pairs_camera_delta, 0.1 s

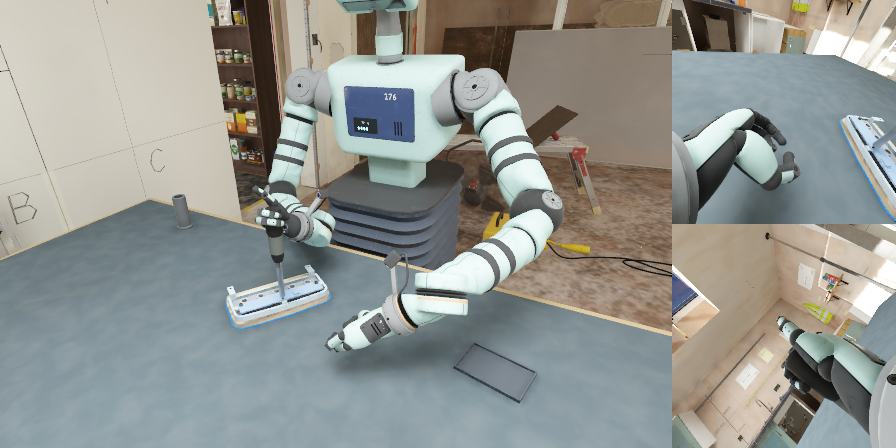R -114 -11 734, 14 2 -99, -98 -12 -14, 0, tips 61 77 66, 17 31 72, 4 22 60. L 6 187 710, -42 26 87, 71 -51 49, 6, tips 14 -26 90, 15 -53 91, 5 -37 62. Base. Camera 549, -4 -90 -44

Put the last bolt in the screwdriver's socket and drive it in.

R: position x=+0 y=+1 z=+2 rotation rx=+0.2 ry=+0.0 rz=+0.0 thumb thumb_x=-6 thumb_y=+3 thumb_z=+1 index index_x=+0 index_y=+0 index_z=-10 middle middle_x=+0 middle_y=+3 middle_z=-9 | L: position x=+0 y=+0 z=+0 grip=+1 thumb thumb_x=+0 thumb_y=+0 thumb_z=+0 index index_x=+0 index_y=+0 index_z=+0 middle middle_x=+0 middle_y=+0 middle_z=+0 | base forward=+0 left=+0 turn_left=+0.0
